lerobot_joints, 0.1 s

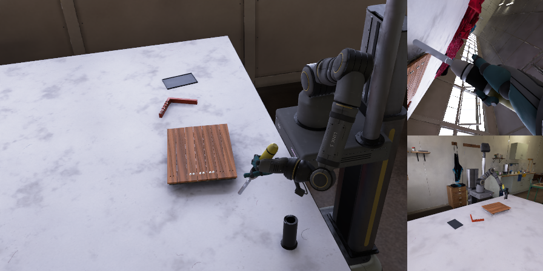R joints -92 48 -24 108 -61 89 78, 336 206 944, 26 -95 -17, 93 20 30, 0, tips 57 80 65, 18 26 64, 4 24 53. Torso joints 531. Base. Camera 614 1220 1802, -10 -80 -59, -98 17 -6
{"j1.pos": -92.3, "j2.pos": 47.5, "j3.pos": -24.3, "j4.pos": 108.2, "j5.pos": -61.1, "j6.pos": 88.8, "j7.pos": 78.2, "grip.pos": 0, "thumb_x.pos": 57.3, "thumb_y.pos": 79.6, "thumb_z.pos": 65.3, "index_x.pos": 17.9, "index_y.pos": 25.9, "index_z.pos": 64.4, "middle_x.pos": 4.0, "middle_y.pos": 23.7, "middle_z.pos": 52.5, "t1.pos": 531.0, "forward.pos": 0.0, "left.pos": 0.0, "turn_left.pos": 0.0}

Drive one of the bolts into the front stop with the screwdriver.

{"j1.pos": -91.9, "j2.pos": 46.6, "j3.pos": -24.6, "j4.pos": 108.9, "j5.pos": -60.6, "j6.pos": 88.5, "j7.pos": 78.6, "grip.pos": 0, "thumb_x.pos": 54.5, "thumb_y.pos": 80.3, "thumb_z.pos": 66.6, "index_x.pos": 17.5, "index_y.pos": 25.4, "index_z.pos": 58.1, "middle_x.pos": 4.4, "middle_y.pos": 26.6, "middle_z.pos": 48.9, "t1.pos": 531.1, "forward.pos": 0.0, "left.pos": 0.2, "turn_left.pos": 0.0}
